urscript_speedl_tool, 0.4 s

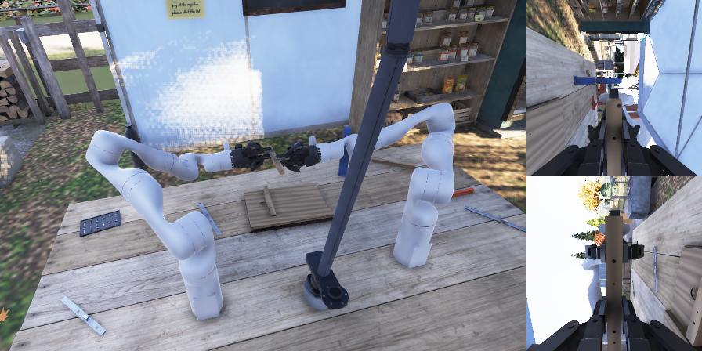R 37 644 1052, -97 0 -24, 0 100 0, 18. L -17 643 1108, 97 -1 24, -1 -100 0, 18. Camera 1596, -3 56 83, 100 5 0

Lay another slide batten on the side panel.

speedl(in_tool([0.000, 0.000, 0.000, 0.00, 0.00, 0.00]), a=5) # right
rq_move(255) # right
speedl(in_tool([0.000, 0.000, 0.000, 0.00, 0.00, 0.00]), a=5) # left
rq_move(124) # left
